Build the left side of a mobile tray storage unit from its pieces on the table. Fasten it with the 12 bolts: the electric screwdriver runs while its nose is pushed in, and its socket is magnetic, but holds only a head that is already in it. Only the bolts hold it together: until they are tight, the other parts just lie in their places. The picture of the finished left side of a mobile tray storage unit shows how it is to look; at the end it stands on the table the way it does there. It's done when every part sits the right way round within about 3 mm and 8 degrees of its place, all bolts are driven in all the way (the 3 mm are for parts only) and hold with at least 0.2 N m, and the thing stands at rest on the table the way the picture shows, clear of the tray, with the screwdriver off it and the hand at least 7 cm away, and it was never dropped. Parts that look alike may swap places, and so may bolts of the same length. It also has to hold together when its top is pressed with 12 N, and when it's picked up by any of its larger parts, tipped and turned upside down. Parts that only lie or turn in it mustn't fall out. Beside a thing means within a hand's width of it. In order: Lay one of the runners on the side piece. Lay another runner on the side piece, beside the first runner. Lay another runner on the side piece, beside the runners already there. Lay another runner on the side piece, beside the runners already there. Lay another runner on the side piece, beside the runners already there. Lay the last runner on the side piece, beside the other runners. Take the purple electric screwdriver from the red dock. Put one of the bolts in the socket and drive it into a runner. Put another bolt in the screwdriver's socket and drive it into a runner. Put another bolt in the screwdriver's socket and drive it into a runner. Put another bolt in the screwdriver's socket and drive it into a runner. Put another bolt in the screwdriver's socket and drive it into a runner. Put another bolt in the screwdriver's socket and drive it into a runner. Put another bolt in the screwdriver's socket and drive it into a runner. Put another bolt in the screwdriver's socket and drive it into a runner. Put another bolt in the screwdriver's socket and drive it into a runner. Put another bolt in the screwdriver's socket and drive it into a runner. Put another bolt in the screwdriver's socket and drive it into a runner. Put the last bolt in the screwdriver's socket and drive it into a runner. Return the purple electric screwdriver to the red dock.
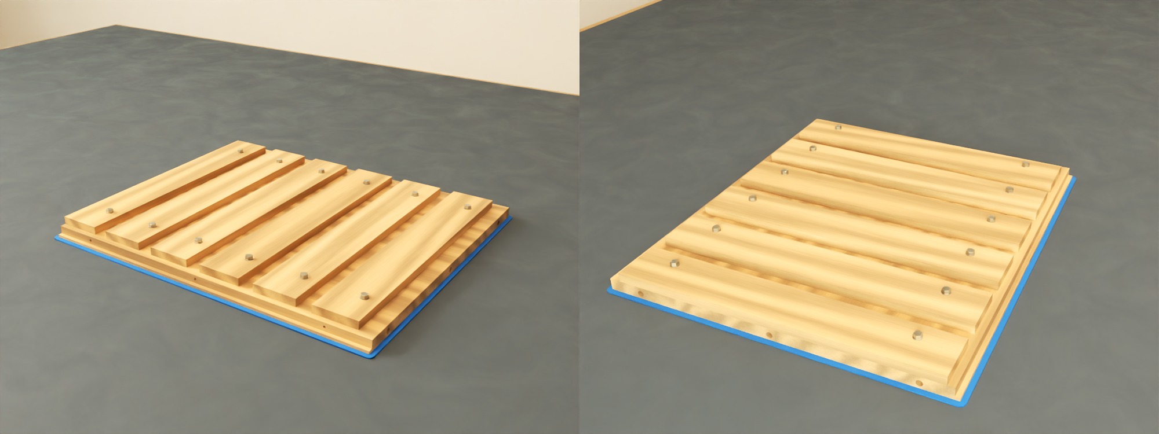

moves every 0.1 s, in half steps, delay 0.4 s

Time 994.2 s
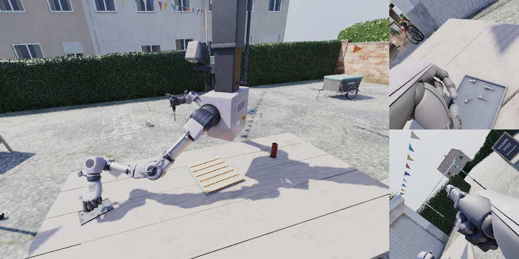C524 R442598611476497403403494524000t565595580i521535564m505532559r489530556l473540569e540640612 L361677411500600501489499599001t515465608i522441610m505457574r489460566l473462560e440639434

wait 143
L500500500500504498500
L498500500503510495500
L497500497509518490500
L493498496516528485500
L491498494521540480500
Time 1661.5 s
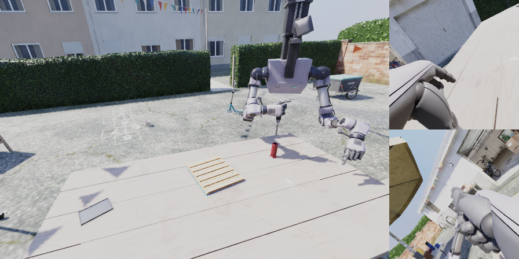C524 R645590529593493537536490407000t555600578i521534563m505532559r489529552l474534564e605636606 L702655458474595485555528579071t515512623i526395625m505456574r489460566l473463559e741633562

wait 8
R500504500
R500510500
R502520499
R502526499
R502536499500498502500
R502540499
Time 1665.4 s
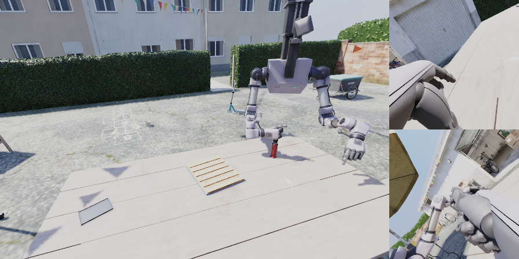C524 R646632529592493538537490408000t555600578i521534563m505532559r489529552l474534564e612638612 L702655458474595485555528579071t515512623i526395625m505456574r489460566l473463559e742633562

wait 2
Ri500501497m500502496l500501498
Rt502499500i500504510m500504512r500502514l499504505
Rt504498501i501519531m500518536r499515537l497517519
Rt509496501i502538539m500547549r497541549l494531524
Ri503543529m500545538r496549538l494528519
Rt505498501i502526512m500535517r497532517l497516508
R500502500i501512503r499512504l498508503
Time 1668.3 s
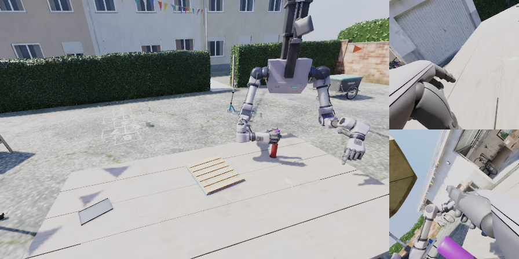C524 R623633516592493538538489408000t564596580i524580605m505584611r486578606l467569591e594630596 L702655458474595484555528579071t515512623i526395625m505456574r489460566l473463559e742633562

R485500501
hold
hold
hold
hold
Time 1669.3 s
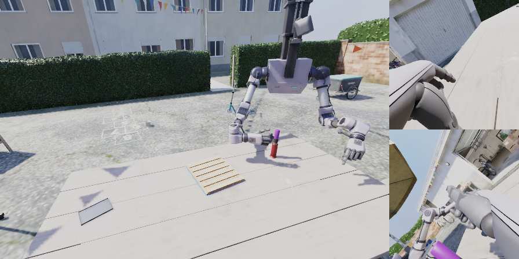C524 R613633514592493538537490408000t564596580i524580605m505584611r486578606l467569591e588625592 L702655458474595485555528579071t515512623i526395625m505456574r489460566l473463559e742633562

hold
hold
hold
hold
hold
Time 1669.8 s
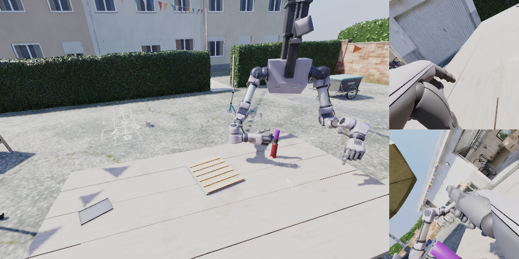C524 R613633514592493538537490408000t564596580i524580605m505584611r486578606l467569591e588625592 L702655458474595485555528579071t515512623i526395625m505456574r489460566l473463559e742633562

done
